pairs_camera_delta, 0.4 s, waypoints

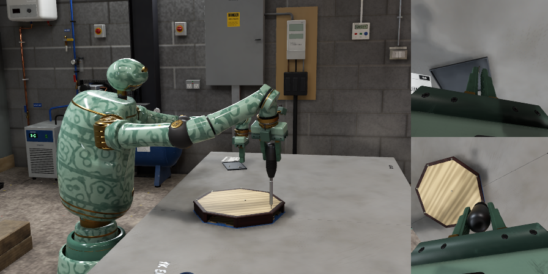R 222 65 1636, 14 89 42, 89 7 -46, 36. L 179 111 2387, 2 98 19, -30 19 -93, 7. Base. Camera 1373, -2 -98 -19

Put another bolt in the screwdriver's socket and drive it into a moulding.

R: position x=-1 y=+7 z=+0 grip=-10 | L: position x=-2 y=+20 z=+4 rotation rx=-0.4 ry=-0.3 rz=+0.1 grip=+1 | base forward=+0 left=+0 turn_left=+0.0
